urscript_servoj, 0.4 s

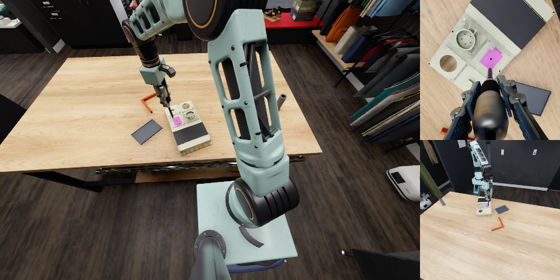R joints -18 35 21 84 -14 64 -32, 498 289 947, 0 -2 -100, -96 28 0, 30. Torso joints 308. Base. Camera -13 129 1427, 50 -5 -87, -9 -100 0
servoj([-0.3198, 0.6166, 0.3597, 1.4703, -0.2499, 1.1107, -0.5566])
rq_move(199)
set_torso([0.308])
set_base([0.000, 0.000, 0.0000])

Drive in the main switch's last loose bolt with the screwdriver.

servoj([-0.3099, 0.6145, 0.3640, 1.4826, -0.2416, 1.0893, -0.5650])
rq_move(219)
set_base([0.000, 0.000, -0.0002])
